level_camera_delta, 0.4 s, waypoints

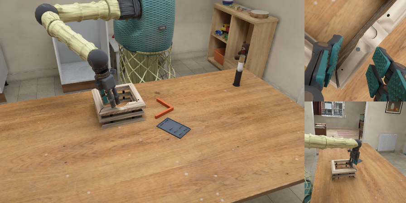R -190 674 1056, 16 98 10, 71 -5 -70, 48. Base. Camera 816, 1 54 84, 100 -1 0

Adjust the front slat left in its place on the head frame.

R498500491509538497505 B500500500
